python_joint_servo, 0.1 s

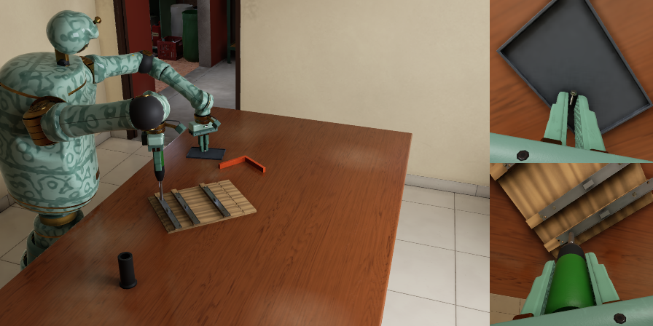R joints 116 26 -108 126 119 -87 123, 372 -74 159, 2 0 -100, 0 -100 0, 34. L joints 96 52 -112 87 109 -75 173, 527 347 15, 0 0 -100, -90 -44 0, 10. Torso joints 263. Base. Camera 504 -1623 937, 9 89 -45, 100 -10 1
right.servo_j([2.025, 0.450, -1.883, 2.190, 2.079, -1.516, 2.139])
right.gripper.move(0.034)
left.servo_j([1.671, 0.915, -1.954, 1.512, 1.905, -1.313, 3.011])
left.gripper.move(0.010)
torso.move(0.263)
base.move(0.000, 0.000, 0.000)

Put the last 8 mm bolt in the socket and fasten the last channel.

right.servo_j([2.025, 0.446, -1.883, 2.174, 2.091, -1.522, 2.127])
right.gripper.move(0.000)
left.servo_j([1.670, 0.915, -1.954, 1.512, 1.904, -1.311, 3.011])
base.move(0.000, 0.000, -0.001)
